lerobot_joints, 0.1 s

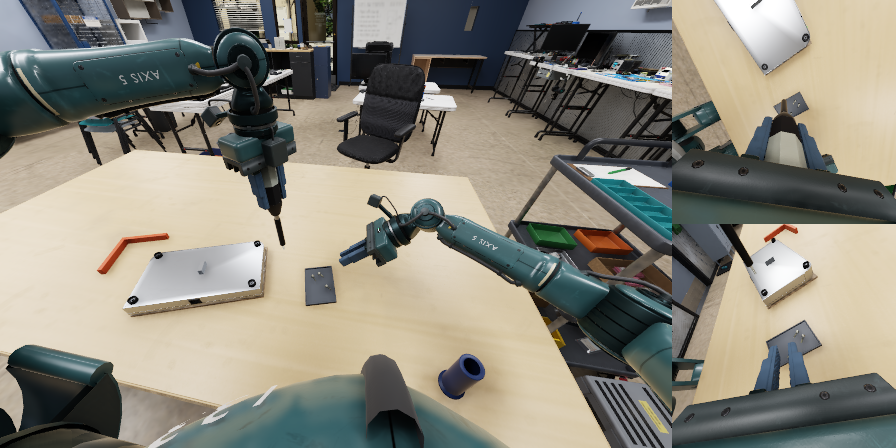R joints 63 25 -73 84 -72 58 -46, 464 53 108, -16 78 -60, 98 6 -18, 13. L joints 116 45 -99 103 -70 95 121, 438 194 284, 0 -1 -100, 90 -44 0, 33. Torso joints 345. Base. Head 10 41. Camera 113 15 522, 74 13 -66, 17 -98 0
{"right_j1.pos": 62.6, "right_j2.pos": 25.1, "right_j3.pos": -72.9, "right_j4.pos": 83.8, "right_j5.pos": -71.7, "right_j6.pos": 58.1, "right_j7.pos": -46.2, "right_grip.pos": 12, "left_j1.pos": 115.8, "left_j2.pos": 45.2, "left_j3.pos": -99.1, "left_j4.pos": 102.8, "left_j5.pos": -70.2, "left_j6.pos": 95.1, "left_j7.pos": 121.0, "left_grip.pos": 30, "t1.pos": 345.4, "forward.pos": 0.0, "left.pos": 0.0, "turn_left.pos": 0.0, "pan.pos": 10.0, "tilt.pos": 40.9}

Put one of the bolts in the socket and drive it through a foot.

{"right_j1.pos": 71.0, "right_j2.pos": 19.9, "right_j3.pos": -82.7, "right_j4.pos": 84.4, "right_j5.pos": -83.7, "right_j6.pos": 58.5, "right_j7.pos": -23.7, "right_grip.pos": 9, "left_j1.pos": 115.7, "left_j2.pos": 53.2, "left_j3.pos": -100.8, "left_j4.pos": 103.9, "left_j5.pos": -72.6, "left_j6.pos": 95.9, "left_j7.pos": 119.6, "left_grip.pos": 0, "t1.pos": 346.2, "forward.pos": 0.0, "left.pos": -0.1, "turn_left.pos": 0.0, "pan.pos": 9.8, "tilt.pos": 40.9}
